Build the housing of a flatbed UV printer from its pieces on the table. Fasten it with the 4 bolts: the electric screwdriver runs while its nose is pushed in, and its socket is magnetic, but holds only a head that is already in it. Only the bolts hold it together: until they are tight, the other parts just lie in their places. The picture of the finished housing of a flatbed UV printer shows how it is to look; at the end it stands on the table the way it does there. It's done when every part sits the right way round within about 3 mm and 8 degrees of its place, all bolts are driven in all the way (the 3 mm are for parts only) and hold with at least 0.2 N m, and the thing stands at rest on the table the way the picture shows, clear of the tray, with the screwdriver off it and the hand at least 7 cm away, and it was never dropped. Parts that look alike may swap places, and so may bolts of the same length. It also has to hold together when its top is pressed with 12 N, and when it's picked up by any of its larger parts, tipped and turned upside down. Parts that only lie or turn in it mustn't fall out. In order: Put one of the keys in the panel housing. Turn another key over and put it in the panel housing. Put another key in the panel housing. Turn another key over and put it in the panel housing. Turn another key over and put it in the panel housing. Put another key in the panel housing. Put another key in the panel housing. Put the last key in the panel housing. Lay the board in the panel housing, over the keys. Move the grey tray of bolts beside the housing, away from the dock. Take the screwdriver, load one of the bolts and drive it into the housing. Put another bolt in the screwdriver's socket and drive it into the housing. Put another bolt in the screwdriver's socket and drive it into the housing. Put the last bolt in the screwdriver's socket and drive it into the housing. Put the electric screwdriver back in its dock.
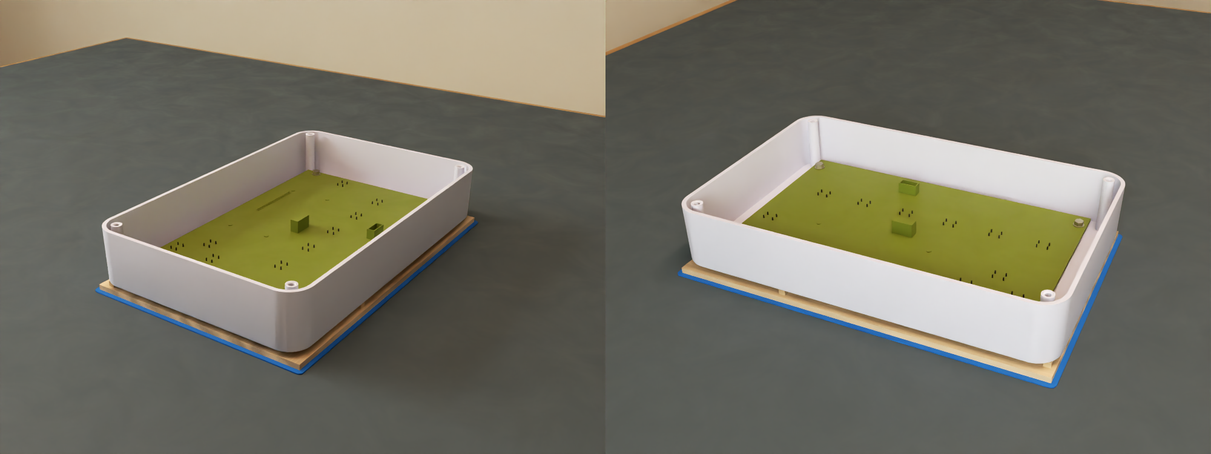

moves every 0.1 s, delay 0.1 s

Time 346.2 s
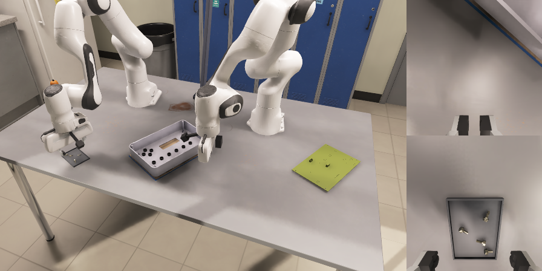C537 R358710507500600500432500427080e378577586 L507698483503600502520497598012e569564530

L554496494500488500500
L553496494499489499500
L553497494499489499500
L554498495499488499500
L555497497499488500500
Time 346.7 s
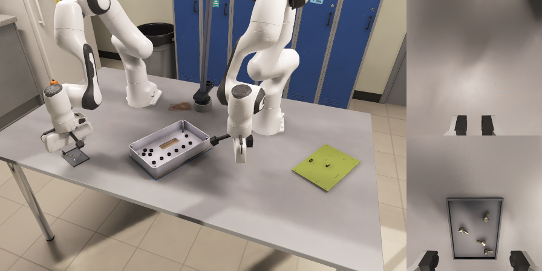C537 R358710507500600500432500427080e378577586 L536697480502600502498498600016e568559546

L556496498500488500504
L555497499500489499500e494498513
L554498499500489499504
L553498499499488499500
L554499500499488500500
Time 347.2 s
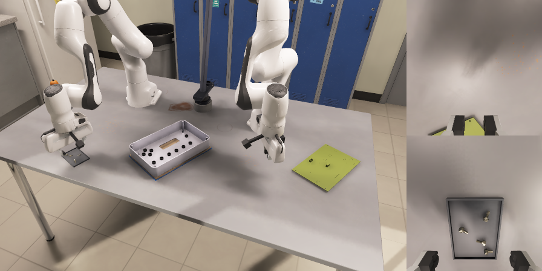C537 R358710507500600500432500427080e378577586 L565695479501600502478499597021e565558553

L555501500500488500500
L556502501500488500500
L555503502500488499504
L554504503499488499500
L554505505499487500497
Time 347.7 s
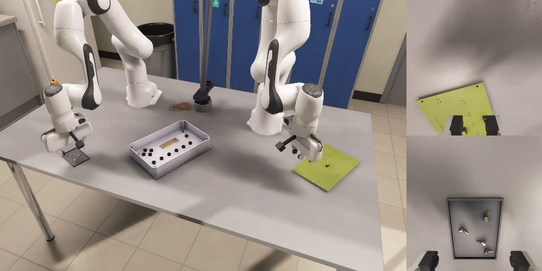C537 R358710507500600500432500427080e378577586 L594696480500600501457499590025e573557550

L554505507499487500500
L553508510500488500500
L551511512500488500500
L546515515500489500500
L536518516500492499500
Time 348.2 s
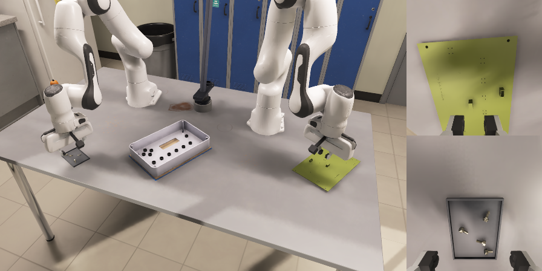C537 R358710507500600500432500427080e378577586 L622701485499600500438499578022e588559546

L522520513500496499500
L509517508e524508495
L502509504
hold
hold
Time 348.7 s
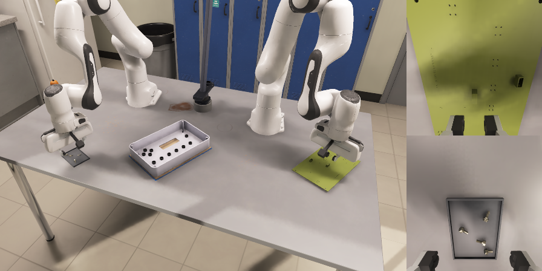C537 R358710507500600500432500427080e378577586 L630708490500600500434500575022e601563543

hold
hold
L500500500
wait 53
L500501500500500500503
L500505500
L500512500500500500497
L499517500
L499519500
